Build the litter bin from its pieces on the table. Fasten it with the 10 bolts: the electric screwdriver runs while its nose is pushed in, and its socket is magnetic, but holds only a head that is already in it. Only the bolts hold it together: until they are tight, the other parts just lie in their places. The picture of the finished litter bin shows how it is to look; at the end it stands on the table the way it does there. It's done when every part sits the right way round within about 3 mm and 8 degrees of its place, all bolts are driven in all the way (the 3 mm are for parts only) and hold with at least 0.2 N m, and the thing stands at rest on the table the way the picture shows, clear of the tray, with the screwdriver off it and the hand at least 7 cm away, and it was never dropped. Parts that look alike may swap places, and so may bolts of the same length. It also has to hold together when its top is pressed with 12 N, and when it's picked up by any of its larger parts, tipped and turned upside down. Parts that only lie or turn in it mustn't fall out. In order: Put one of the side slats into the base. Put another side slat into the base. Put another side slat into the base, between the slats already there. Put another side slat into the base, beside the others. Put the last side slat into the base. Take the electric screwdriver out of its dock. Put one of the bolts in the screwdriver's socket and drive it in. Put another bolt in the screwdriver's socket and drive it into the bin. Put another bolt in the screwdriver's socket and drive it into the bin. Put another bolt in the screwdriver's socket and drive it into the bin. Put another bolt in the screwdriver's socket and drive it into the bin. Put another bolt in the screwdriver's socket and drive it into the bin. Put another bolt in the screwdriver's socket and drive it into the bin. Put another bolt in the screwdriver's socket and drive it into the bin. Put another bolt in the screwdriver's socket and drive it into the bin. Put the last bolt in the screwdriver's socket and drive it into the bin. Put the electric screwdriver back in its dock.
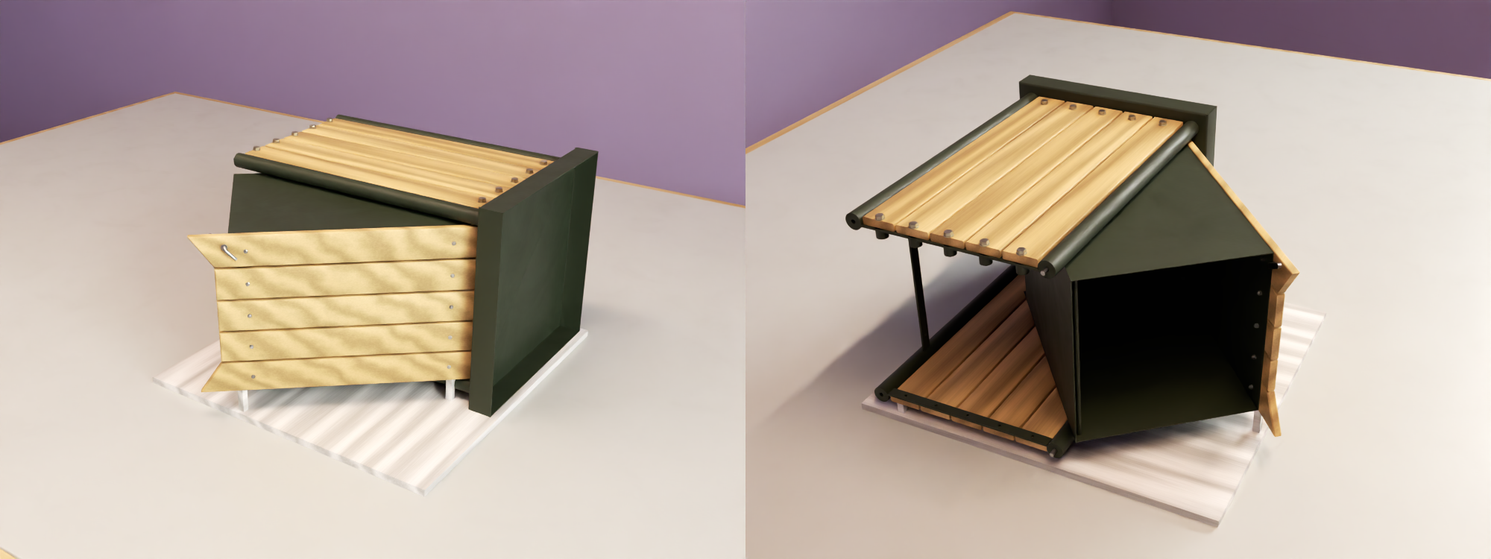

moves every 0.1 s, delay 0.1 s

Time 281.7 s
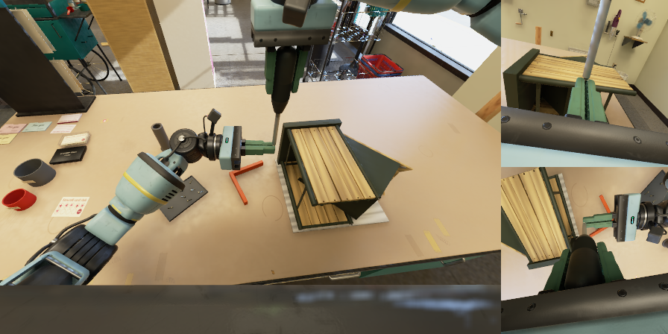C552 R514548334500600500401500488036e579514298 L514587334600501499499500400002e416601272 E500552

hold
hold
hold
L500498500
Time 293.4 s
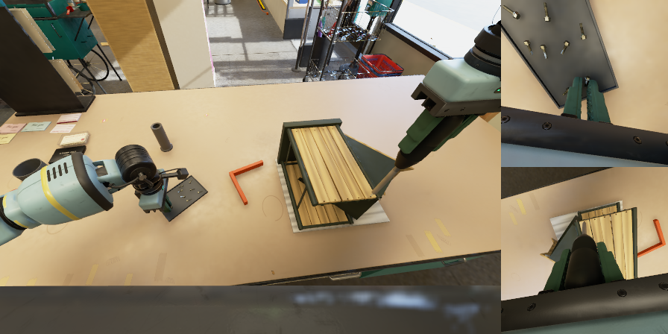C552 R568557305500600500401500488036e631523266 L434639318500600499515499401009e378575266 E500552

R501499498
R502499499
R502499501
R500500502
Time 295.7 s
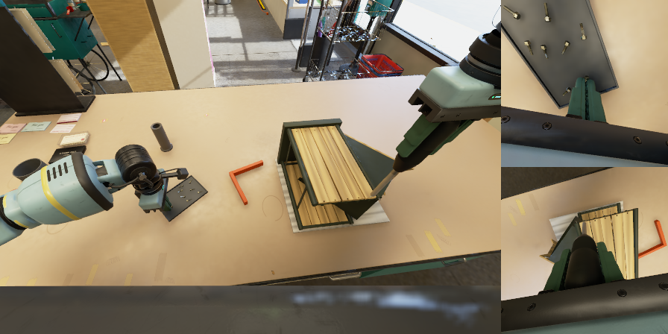C552 R568559305500600500401500488036e631524265 L434639318500600499515499401002e378575266 E500552

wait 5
R500500499 L499497500
R500502499 L499491500
R500504499 L501484500
R500505500 L505476501500500499500
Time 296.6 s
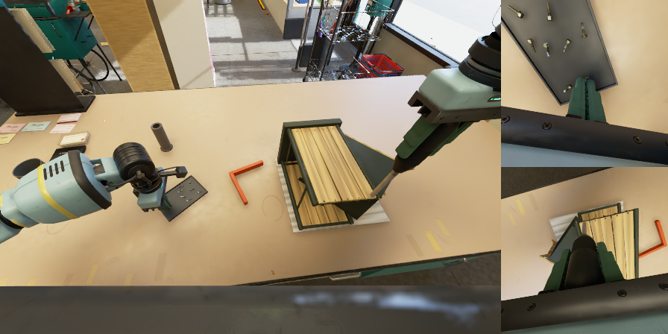C552 R568559305500600500401500488036e632524265 L434635318500600499515499401002e377574266 E500552

R500505500e501499498 L514472503500501493500
R501504501 L530474507500502481500e499494501
L543477510500503471500
L549477513500503468500
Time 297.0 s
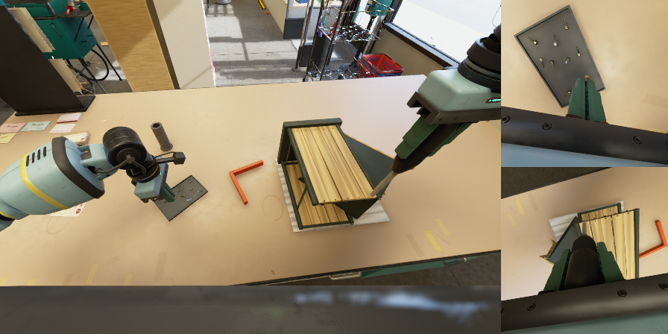C552 R568560305500600500401500488036e632524265 L443625320519598500512497401002e377573267 E500552

L552482512500503467500
L553480512502502467500
R500504500 L553479511502502467500
L552478512502502467500
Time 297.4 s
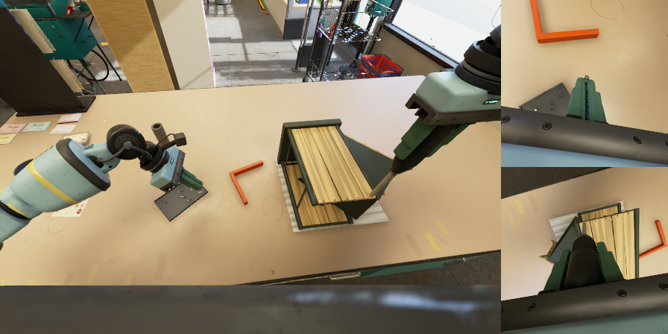C552 R568560305500600500401500488036e632523265 L465617325563578499506494400002e380578267 E500552

L551477512502502467500
R501503500 L550476511502501467500
L550475511503501467500
L550476511503500467500
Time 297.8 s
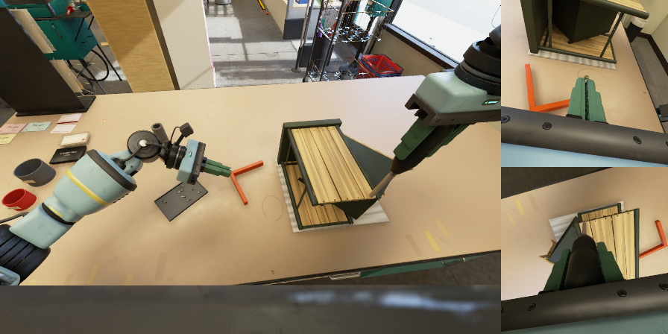C552 R568561305500600500401500488036e632524265 L490605331595533498499497400002e396593268 E500552

R500504499 L549479509502500471500
L546484506502500480500
L539488503501500488500
L528495500
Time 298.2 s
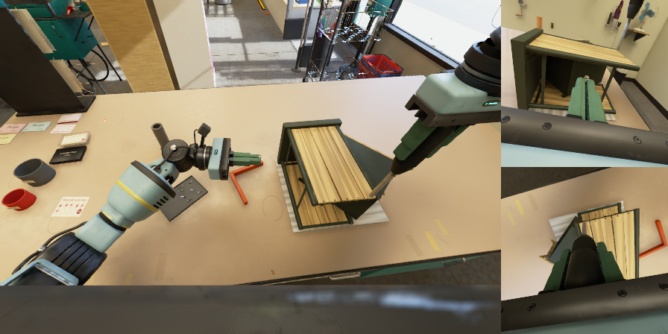C552 R568561305500600500401500488036e632524265 L508598334600502498498500400002e411602269 E500552

R500504500 L516500499
L506501500
hold
R500503500 L500500500
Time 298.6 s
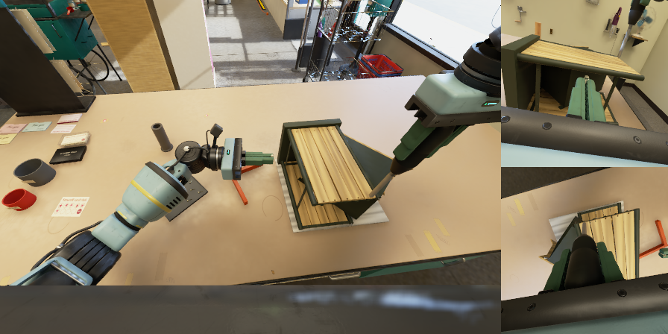C552 R568561305500600500401500488036e632524265 L514598334600500499499500400002e417603270 E500552

hold
hold
R501503499
R501503500
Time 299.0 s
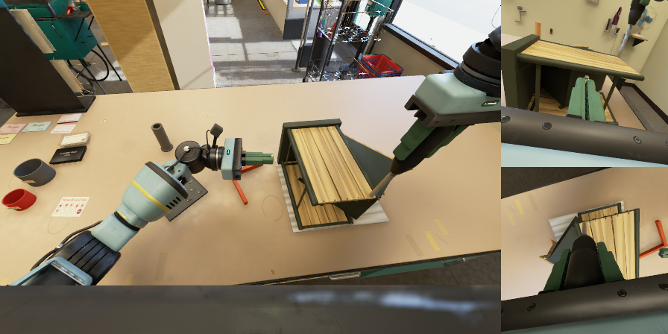C552 R568561305500600500401500488036e632524265 L514598334600500498498500400002e417603270 E500552

R500504500
R500504500
hold
hold
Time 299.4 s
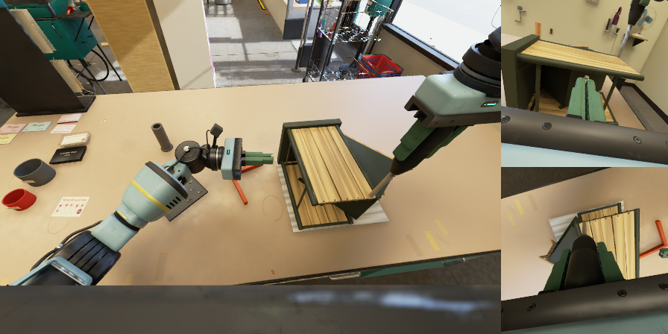C552 R568561305500600500401500488036e632524265 L514598334600500498498500400002e417603270 E500552

hold
hold
hold
hold
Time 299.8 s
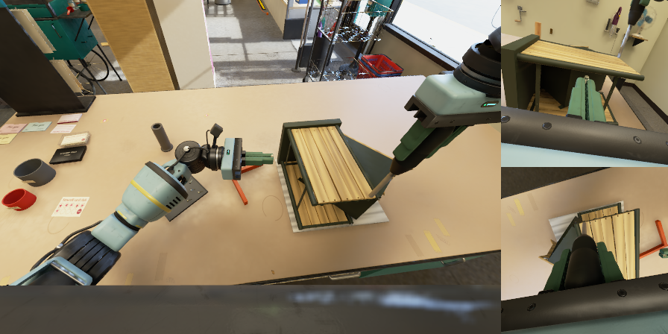C552 R568561305500600500401500488036e632524265 L514598334600500498498500400002e417603270 E500552

hold
R501504500
hold
R501504501
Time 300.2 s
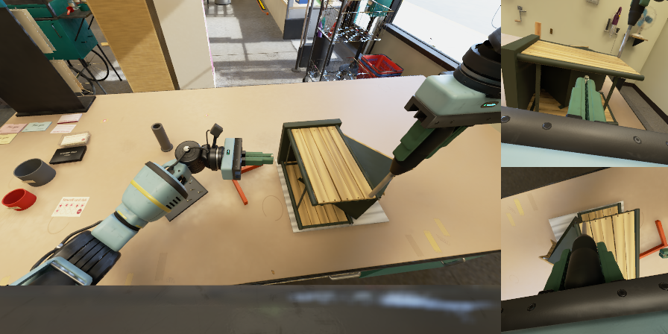C552 R568561305500600500401500488036e632524265 L514598334600500498498500400002e417603270 E500552

hold
hold
R501504500
hold
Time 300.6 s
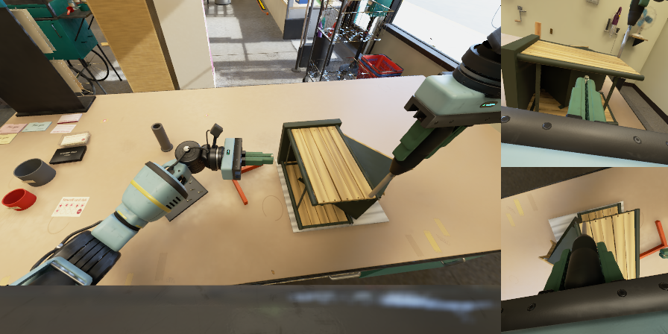C552 R568562305499600500401499488036e632524265 L514598334600500498498500400002e417603270 E500552

R500504500
R500504500
hold
hold
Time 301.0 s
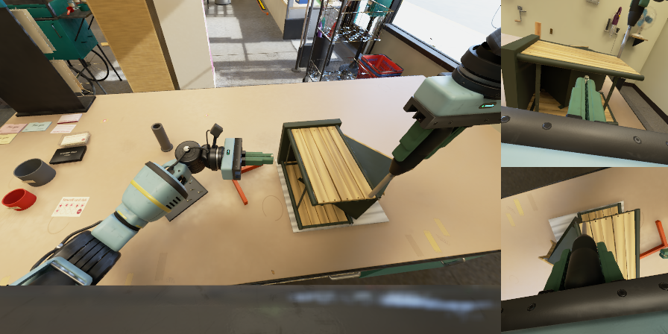C552 R568562305500600500401500488036e632524265 L514598334600500498498500400002e417603270 E500552

hold
hold
R500504500
hold
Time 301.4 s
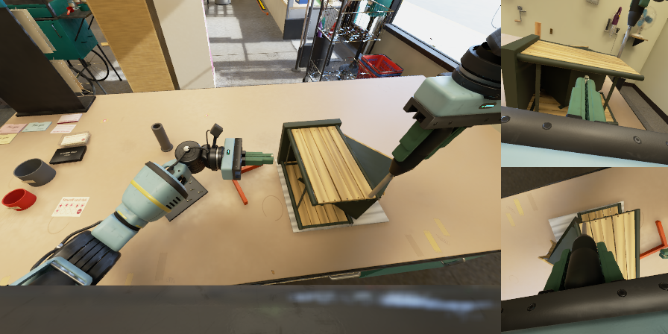C552 R568562305500600500401500488036e632524265 L514598334600500498498500400002e417603270 E500552

hold
hold
hold
hold
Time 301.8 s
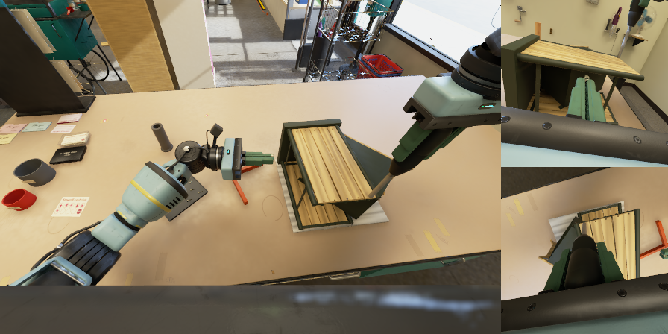C552 R568562305500600500401500488036e632524265 L514598334600500498498500400002e417603270 E500552

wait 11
R500501500
R501497500
R500494500
R500492499
R499486499
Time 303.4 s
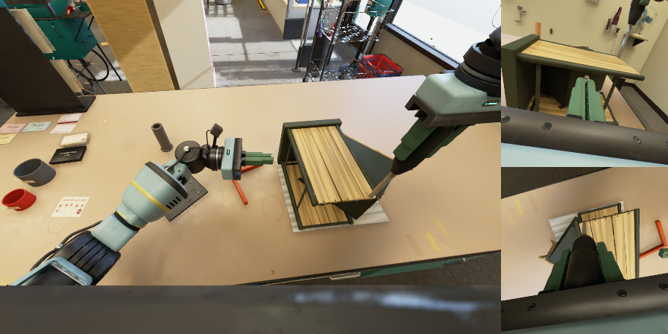C552 R568561305500600500401500488036e632524265 L514598334600500498498500400002e417603270 E500552

R499481500
R492479505
R482479511
R470485517
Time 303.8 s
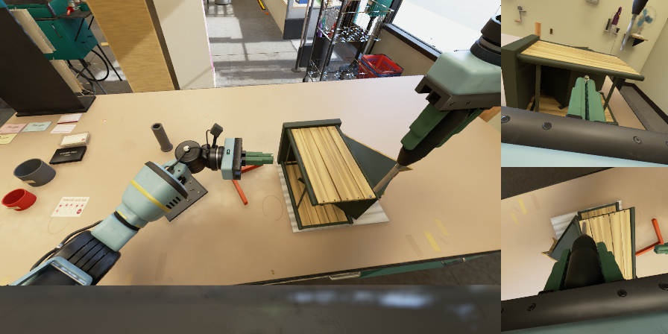C552 R567554306500600500401500488036e630521267 L514598334600500498498500400002e417603270 E500552

R461493520
R457498522
R458498522501500500500
R459498522
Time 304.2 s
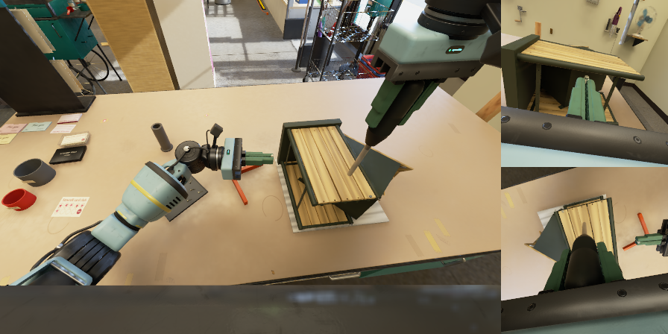C552 R551550314500600499401500488036e617516279 L514598334600500498498500400002e417603270 E500552

R458498524
R457498526e459492522
R457497526 Le499500500
R458498523e458494516
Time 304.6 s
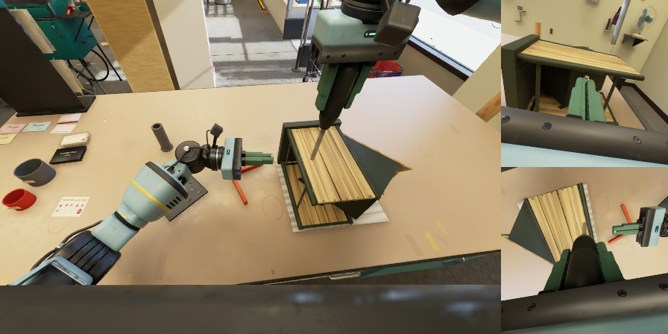C552 R533550324501600500401500488036e599514291 L514599334600500498498500400002e417603270 E500552

R461502518 Le498503500
R469497514e469495508
R481502510 Le498504500
R490495507e489495500
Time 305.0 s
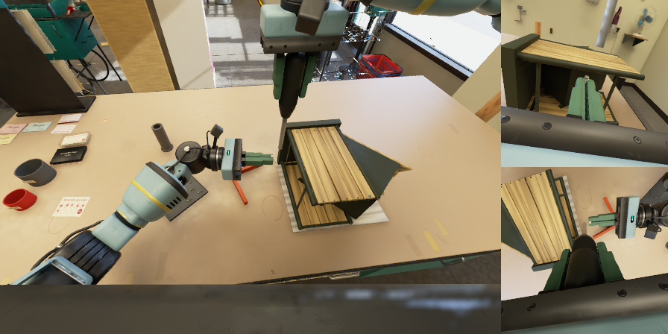C552 R516551333501600499401501488036e582514297 L514600334600500498498499400002e418604270 E500552

hold
hold
hold
R500500500
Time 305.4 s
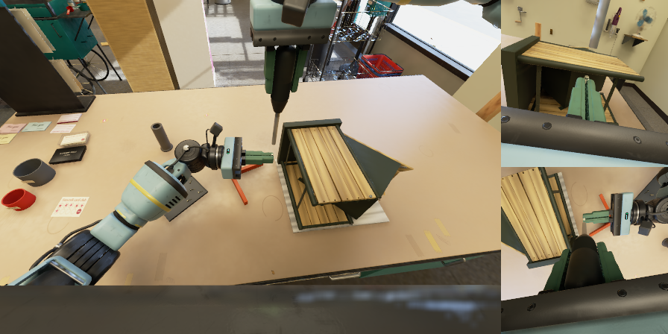C552 R513549334500600500401500488036e579511297 L514597334600500498498500400002e417603270 E500552

hold
hold
hold
R500499500
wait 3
